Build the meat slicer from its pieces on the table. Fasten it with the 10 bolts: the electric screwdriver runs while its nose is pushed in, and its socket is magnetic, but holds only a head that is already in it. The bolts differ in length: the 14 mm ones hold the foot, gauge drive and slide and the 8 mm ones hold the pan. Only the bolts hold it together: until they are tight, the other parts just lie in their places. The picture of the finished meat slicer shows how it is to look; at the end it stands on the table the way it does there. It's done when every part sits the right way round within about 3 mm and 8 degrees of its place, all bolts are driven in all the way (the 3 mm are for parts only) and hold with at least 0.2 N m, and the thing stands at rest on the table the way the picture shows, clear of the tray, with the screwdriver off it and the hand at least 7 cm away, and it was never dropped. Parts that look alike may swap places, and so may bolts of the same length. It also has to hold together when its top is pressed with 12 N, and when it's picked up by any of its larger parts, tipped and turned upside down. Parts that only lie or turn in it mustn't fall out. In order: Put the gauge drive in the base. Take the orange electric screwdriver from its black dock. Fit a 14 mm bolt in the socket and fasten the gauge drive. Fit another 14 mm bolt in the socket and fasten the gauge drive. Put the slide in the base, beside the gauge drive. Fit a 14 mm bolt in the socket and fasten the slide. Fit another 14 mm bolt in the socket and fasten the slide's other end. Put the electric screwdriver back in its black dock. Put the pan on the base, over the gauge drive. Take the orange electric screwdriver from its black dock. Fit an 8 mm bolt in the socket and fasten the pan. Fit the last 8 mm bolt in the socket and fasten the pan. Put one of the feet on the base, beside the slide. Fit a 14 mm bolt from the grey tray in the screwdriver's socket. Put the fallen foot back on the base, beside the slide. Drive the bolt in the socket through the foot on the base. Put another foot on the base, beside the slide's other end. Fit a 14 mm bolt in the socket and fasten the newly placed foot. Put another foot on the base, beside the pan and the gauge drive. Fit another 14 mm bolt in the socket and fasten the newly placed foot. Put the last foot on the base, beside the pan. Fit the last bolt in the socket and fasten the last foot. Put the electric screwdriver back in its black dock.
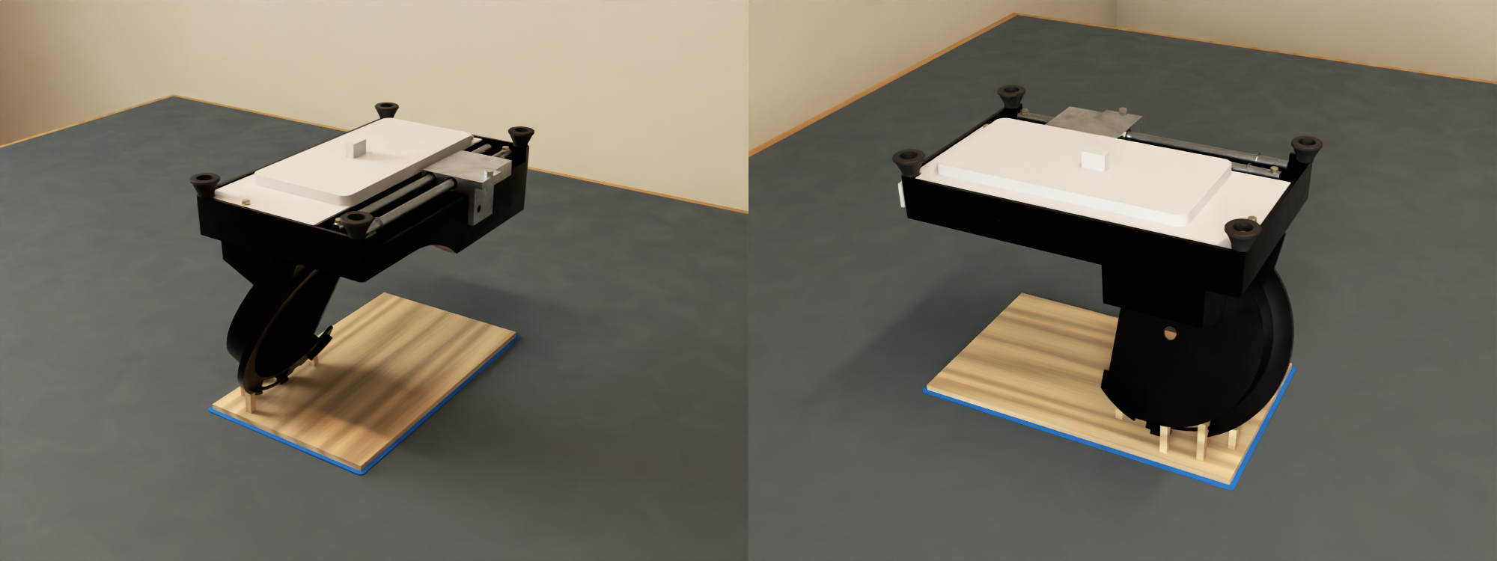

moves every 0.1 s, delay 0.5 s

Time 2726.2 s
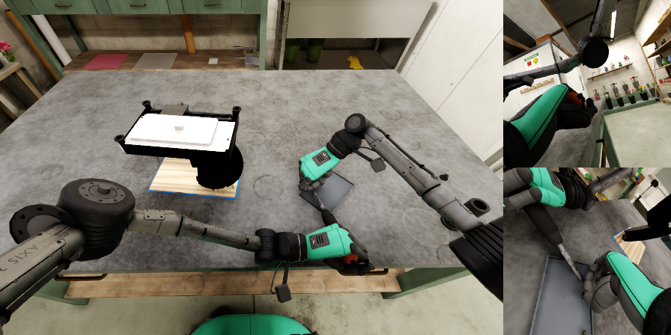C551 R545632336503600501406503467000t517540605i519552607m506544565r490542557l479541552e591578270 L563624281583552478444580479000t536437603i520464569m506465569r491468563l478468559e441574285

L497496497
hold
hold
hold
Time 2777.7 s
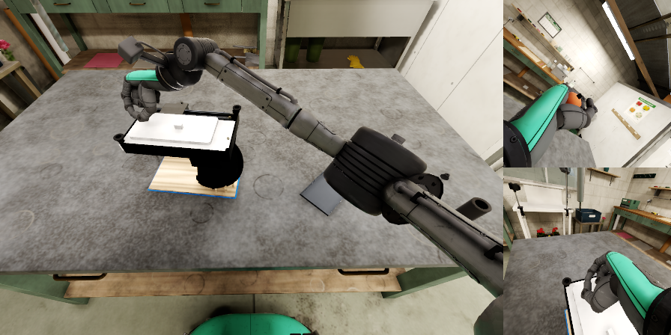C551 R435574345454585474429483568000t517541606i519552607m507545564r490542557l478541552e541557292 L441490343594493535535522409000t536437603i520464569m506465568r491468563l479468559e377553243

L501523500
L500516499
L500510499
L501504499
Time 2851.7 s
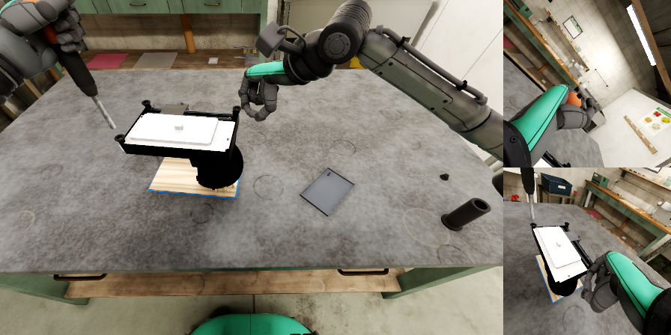C551 R503568338474596490448494585000t517541606i519552607m507545564r490542557l478541552e598553281 L441522343588489546547511412000t536436603i520463569m506465569r491468562l479468559e396586236

R549493496501506494500
R550495496501506494500
R551495495501506494500
R549496495501506494500
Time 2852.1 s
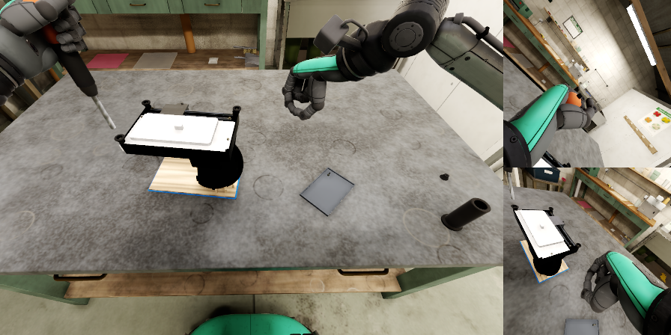C551 R525565335481598495456496590000t517541606i519552607m507545564r490542557l478541552e610549270 L441522343588489546547511412000t536436603i520463569m505465569r491468562l478467559e396586236

R546495496501505494500
R539495496501504495500
R529496497500504496500
R517497498 Lr499487493
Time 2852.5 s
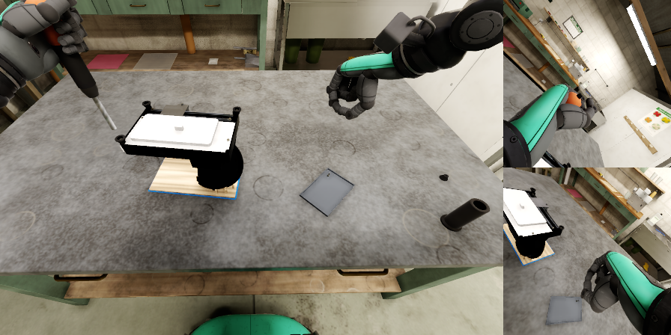C551 R547563334490599498464499593000t517541606i519552607m507545564r490542557l478541552e620543258 L441523343588489546547511412000t536436603i520463569m505465569r491468562l478468559e396586236

R507498499500501499500
hold
hold
hold
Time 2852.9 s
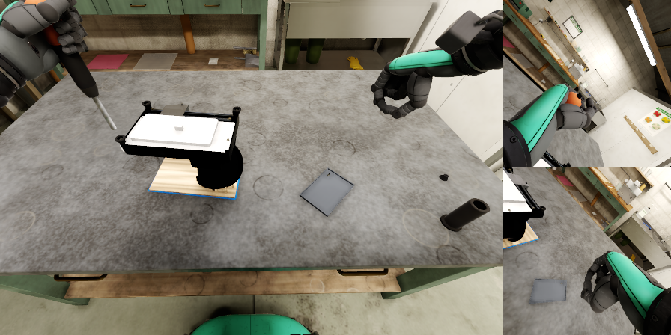C551 R566561332498600500471499596000t517541606i519552607m507545564r490542557l478541552e626537245 L441522343588489546547511412000t536436603i520463569m505465569r491468562l478468559e396586236

hold
Ll500493492
Lr500488492
hold
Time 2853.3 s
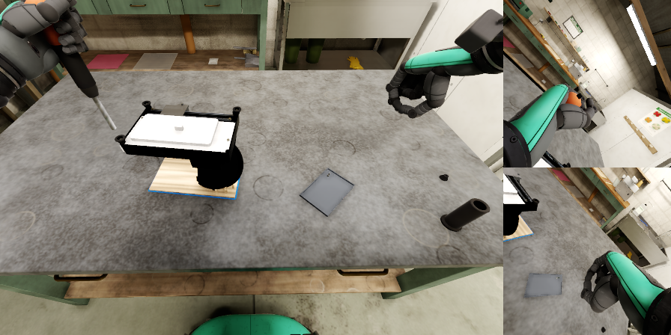C551 R571561331500600500474500596000t517541606i519552607m507545564r490542557l478541552e626536242 L441522343588489546547511412000t536436603i520463569m505465569r490467563l478468559e396586236

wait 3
Lm500491491 B499497500
B498491500
B497483500
Ll500493491 B495475500
B493467500
Li501491485r501488492 B492461500
B491456500
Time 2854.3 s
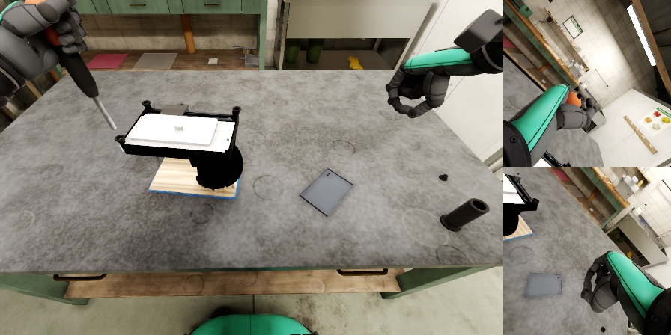C551 R571560331500600500474500596000t517541606i519552607m507545564r490542557l478541552e627536242 L441523343588489546547511412000t536436603i520463569m505465569r490467563l478467559e397586236

B490452500
B490450500
Lr500488491 B490449500
Lm500491492 B489448500
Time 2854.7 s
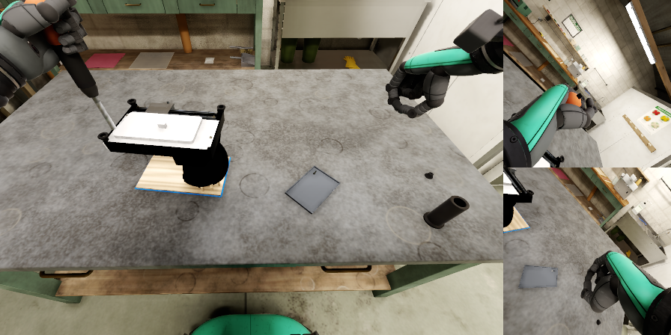C551 R571561331500600500474500596000t517541606i519552607m507545564r490542557l478541552e625536243 L441523343588489546547511412000t536436603i520463569m505465569r491467563l478468559e394586237

B489450500
B490453500
B492457500
B493463500
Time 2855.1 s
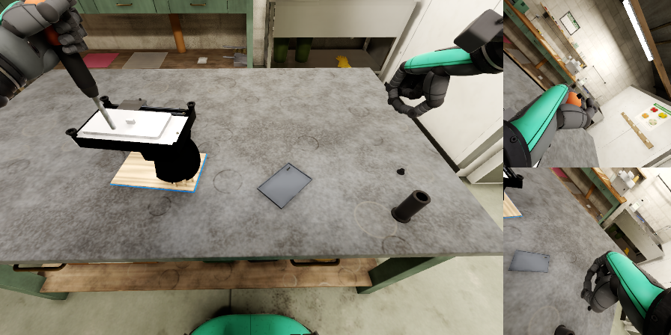C551 R571561331500600500474500596000t517541606i519552607m507545564r490542557l478541552e624536243 L441522343588489546547511412000t536436603i520463569m506465568r491467563l478468559e393586237

B494470499
Lr500488493 B495477499
B497485500
hold
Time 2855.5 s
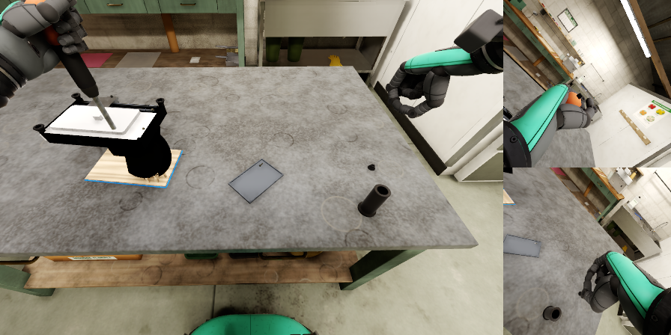C551 R571561331500600500474500596000t517541606i519552607m507545564r490542557l478541552e624536243 L441522343588489546547511412000t536436603i520463569m506465569r491468562l478468559e393586237

hold
hold
hold
R502500499
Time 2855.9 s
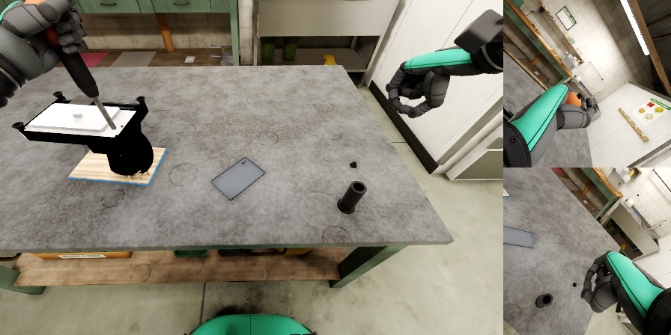C551 R571561331500600500474500596000t517541606i519552607m507545564r490542557l478541552e625536243 L441522343588489546547511412000t536436603i520463569m506465569r491468562l478468559e395586237

hold
hold
Lr499487493
hold
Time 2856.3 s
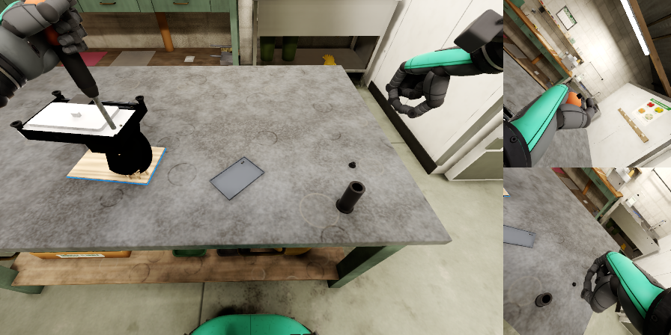C551 R571561331500600500474500596000t517541606i519552607m507545564r490542557l478541552e627536242 L441523343588489546547511412000t536436603i520463569m506465569r491468562l478468559e397586236

hold
Li502491486
hold
hold
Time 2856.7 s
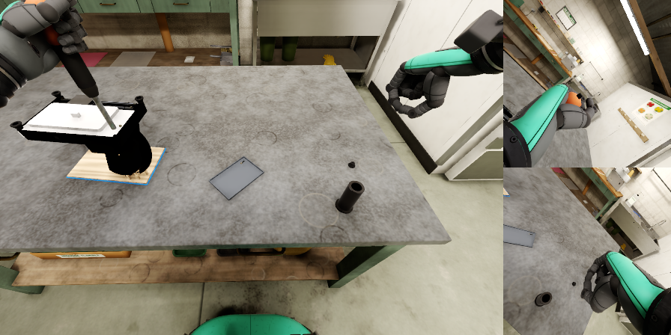C551 R571561331500600500474500596000t517541606i519552607m507545564r490542557l478541552e626536242 L441522343588489546547511412000t536436603i520463569m506465569r491468562l478468559e396586236

hold
hold
Li501491486r500488492
Lm499491492
hold
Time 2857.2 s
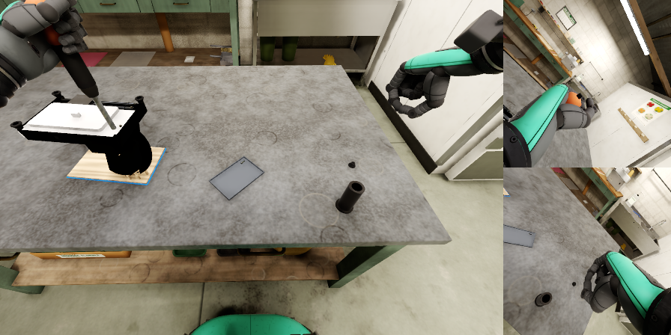C551 R571561331500600500474500596000t517541606i519552607m507545564r490542557l478541552e626536242 L441522343588489546547511412000t536436603i520463569m506465569r490467563l478468559e396586236

Ll501493491
hold
hold
hold
hold
Lm500491492
hold
Ll500493492
hold
Lr501488492
hold
hold
hold
hold
Lr500488491
hold
hold
Lm500491492
hold
hold
hold
hold
Lr500488493
hold
hold
hold
hold
hold
hold
Lr499488493
hold
hold
hold
hold
hold
Lr500488492
Ll500493491
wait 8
Lr501488492
hold
hold
hold
hold
Lr500488491
hold
hold
hold
hold
hold
hold
hold
Lr500488493
Ll501493491
Rt501503500i500498501
Rt501496506i498508510m500500501
Rt497477517i496528518m500499504r500499502l500500501
Rt497458517i495543515m500500506r500499504
Rt498458510i498539505m500500506l501498505
Rt501472502m499500506r500499506l500499504
Rt500486498i501511497r500499505l500499502
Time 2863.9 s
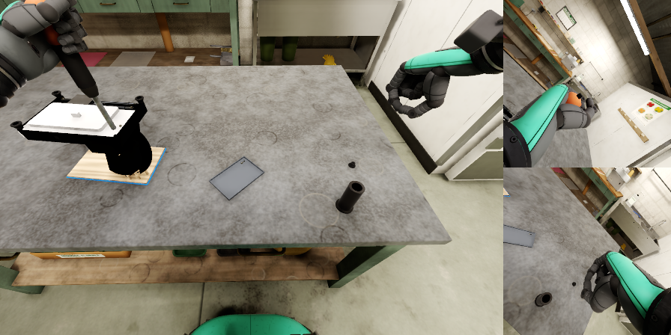C551 R571561331500600500474500596000t517541607i519553609m507545564r490542557l478541552e626536242 L441522343588489546547511412000t536436603i520463569m505465569r491468562l478468559e396586236

Rt500492498l500500502 Lr499487493l500493492
Rm500500501
Ri500501500
Rl500500502
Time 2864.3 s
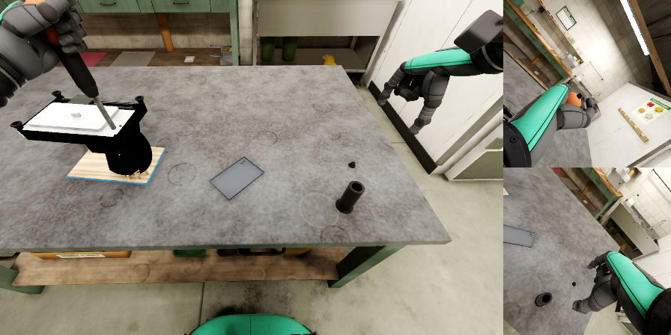C551 R571561331500600500474500596057t515498625i514598626m507544571r490541561l479540556e626536242 L441522343588489546547511412000t536436603i520463569m505465569r491468562l478468559e396586236

hold
Lr500488492
hold
hold
hold
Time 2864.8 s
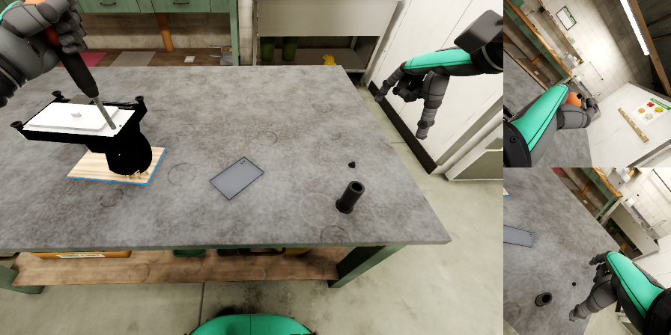C551 R571561331500600500474500596072t515488623i515605623m506544574r490540566l479539558e626536242 L441522343588489546547511412000t536436603i520463569m505465569r490467563l478467559e396586236

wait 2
R501503501500501501500t499508502i500493502
R504509503500502503500t499511503i500489503m500500499l501500499
R508518507500504507500t500517503i501483503m500500497r500501498l501500498
R512528512500506511500t501524502i501476502r500500497l501500497
R515536516500508514500i501481501m500500497r500500497
R517541517500509516500t501522498i501479498m500500497r500500497l500500497
R517542517500510517500t500517496i501480494m500500497r500500497 Lr500488491l500493491
R517542519500510517500t499495498i499507498m500499504r499501503l500500502
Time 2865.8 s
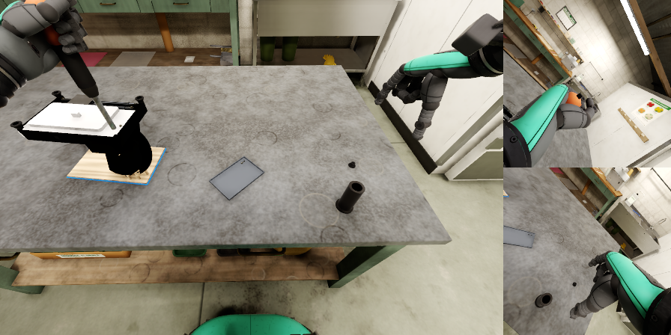C551 R572562332498600500475500597063t515494625i515599625m506544574r490540566l479539560e627536241 L441522343588489546547511412000t536436603i520463569m505465569r491467563l478467559e396586236

R517543519500510517500t499495499i498507500m500499504l500499504
R517545518500510517500t499491501i498511502
R518545517500511517500t500501500i500499500m500501502r500500502l500500502
R518545517500511517500i500499500
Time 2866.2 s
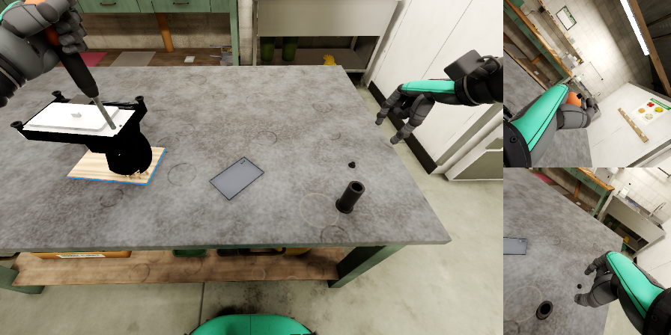C551 R577577338479598500486497599024t516519626i516573627m506544570r490540562l479540556e627536237 L441522343588489546547511412000t536436603i520463569m505465569r491467563l478467559e396586236

R517543518501510516500t500505500i500495500
R517541518501509515500t500507499i500495499m500500499l500500499
R514536515500508513500t501513498i502488498m500500497r500500497l500500497 Lr501488491
R510526511500506509500t502520495i503481495m500500497l501500497
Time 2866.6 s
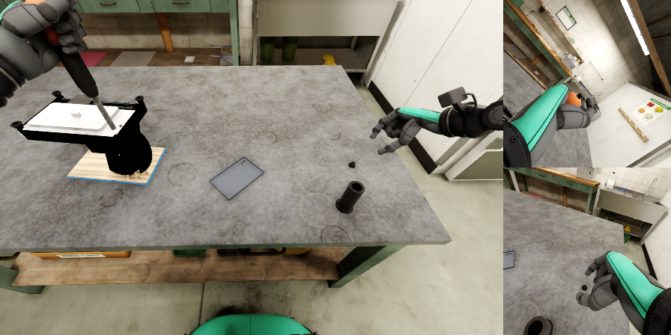C551 R583595346455589505502496600024t515519624i515574625m506543573r490541565l479539559e627541239 L441522343588489546547511412000t536436603i520463569m505465569r491467563l478468559e396586236

R505515506500504505500t501517495m500500497r500500497l501501497
R502505502t499491502i498508502m500500502r500500502l500500502
R500500500500501501500r500500502l500500502
R500499500r500500502 Lr500488493
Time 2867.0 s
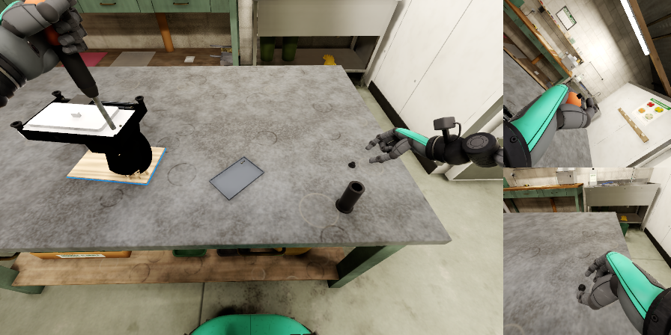C551 R590613354436576512517498599019t515523624i515571625m506543574r490541566l479539560e623553244 L441522343588489546547511412000t536436603i520463569m505465569r491467563l478468559e396586236

Rm500500502r500500501l500500501
Rm500500501
Rr500500501
hold
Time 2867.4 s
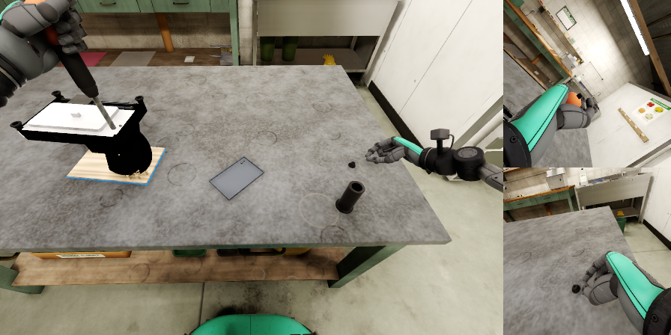C551 R593621358430570516523500597000t516539621i517557622m506543571r490540563l479540557e619561247 L441522343588489546547511412000t536436603i520463569m505465569r491468562l478468559e396586236

hold
hold
hold
hold
Lr499487493
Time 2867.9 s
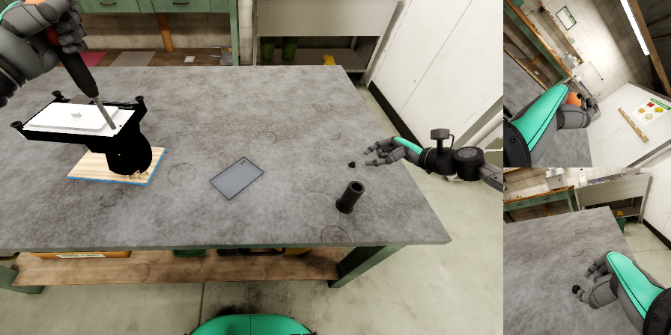C551 R592621358430569517523500597016t515524624i515569625m506543574r490540566l478539559e619561247 L441522343588489546547511412000t536436603i520463569m505465569r491468562l478468559e396586236

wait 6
Lr500488492
hold
hold
hold
R498503500
R494506500501500500500e499501503
R490510501
R487513502
R487514502
R490511502
R493507501
R495504501
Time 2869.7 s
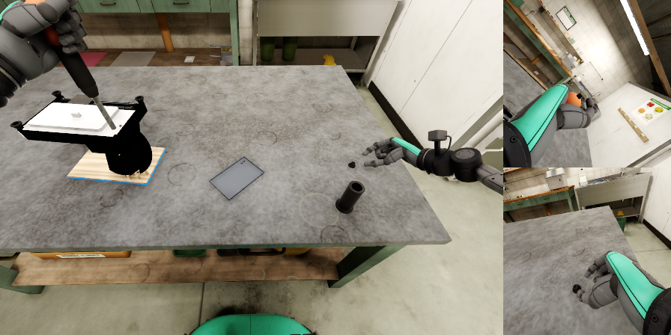C551 R591622358430569517523500597016t515524624i515569625m506543574r490540566l478539559e619561247 L441522343588489546547511412000t536436603i520463569m505465569r491467563l478468559e396586236

hold
Li502491486
Lr501488491
hold
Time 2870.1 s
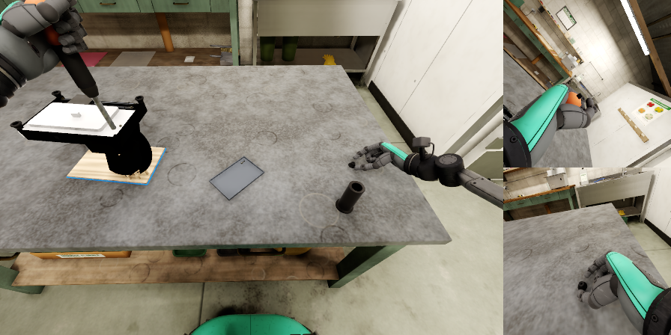C551 R586628359430569517523500597016t515524624i515569625m506543574r490540566l478539559e617564249 L441522343588489546547511412000t536436603i520463569m505465569r491467563l478468559e396586236

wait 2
Lr500488492
Li501491486
hold
Lr500488493
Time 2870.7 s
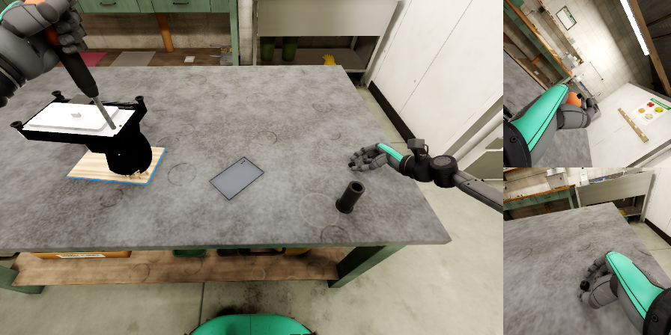C551 R585629359430569517523500597016t515524624i515569625m506543574r490540566l478539559e616565249 L441522343588489546547511412000t536436603i520463569m505465569r491468563l478468559e396586236

hold
R500500499
hold
Ll501492492
hold
Rt500505500i500496500 Lr499488493
hold
Rt500505500i500496500
Rt500504500i500496500 Ll500493491
Rt500504500i500496500
Rt500504500i500496500
Rt499504500i500496500
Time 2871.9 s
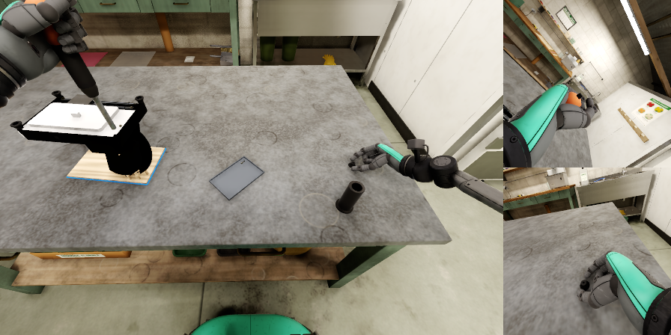C551 R585629359430569517523500597013t515527624i515567625m506543574r490540566l478539559e616565249 L441522343588489546547511412000t536436603i520463569m505465569r491468562l479467559e396586236

Rt500504500i501495500
Rt500501500i500498500 Ll500493492
Rt501505498i501495498m500500498r500500499l501500499 Lr500488492
Rt501507497i501493497m500500497r500500497l501500497
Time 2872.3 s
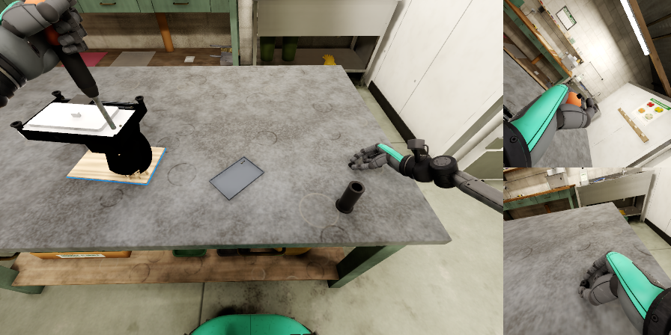C551 R585629359430569517523500597005t515532624i516562625m506543574r490540566l478539559e616565249 L441522343588489546547511412000t536436603i520463569m505465569r491468563l478467559e396586236

Rt500509498i501492498m500500497
Rm500500497r500500497l501500497
Rm500500497r500500497l501500498
Rm500500497l500500498
